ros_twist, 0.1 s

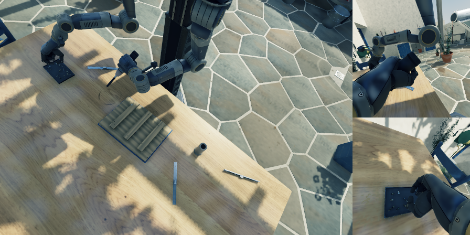R 475 -357 58, 13 17 -98, 83 -56 1, 1, tips 17 35 106, 19 59 108, 7 44 74, -10 40 66, -21 39 59. L 210 -76 115, -46 -46 -75, -6 87 -50, 0, tips 36 -65 102, 20 -36 71, 5 -34 71, -9 -29 67, -21 -28 65. Base. Camera 665 458 907, -42 -15 -89, -63 76 17

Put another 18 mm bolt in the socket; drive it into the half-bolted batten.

right_twist: {linear: {x: -0.001, y: -0.003, z: -0.001}, angular: {x: 0.00, y: 0.00, z: 0.00}}
right_gripper: {position: 0.001}
right_thumb: {thumb_x: 0.000, thumb_y: 0.000, thumb_z: 0.000}
right_index: {index_x: 0.000, index_y: 0.000, index_z: 0.000}
right_middle: {middle_x: 0.000, middle_y: 0.000, middle_z: 0.000}
right_ring: {ring_x: 0.000, ring_y: 0.000, ring_z: 0.000}
right_little: {little_x: 0.000, little_y: 0.000, little_z: 0.000}
left_twist: {linear: {x: -0.052, y: -0.036, z: -0.155}, angular: {x: 0.14, y: -0.62, z: -0.26}}
left_gripper: {position: 0.000}
left_thumb: {thumb_x: 0.000, thumb_y: 0.000, thumb_z: 0.000}
left_index: {index_x: 0.000, index_y: 0.000, index_z: 0.000}
left_middle: {middle_x: 0.000, middle_y: 0.000, middle_z: 0.000}
left_ring: {ring_x: 0.000, ring_y: 0.000, ring_z: 0.000}
left_little: {little_x: 0.000, little_y: 0.000, little_z: 0.000}
cmd_vel: {linear: {x: 0.000, y: 0.000}, angular: {z: 0.00}}
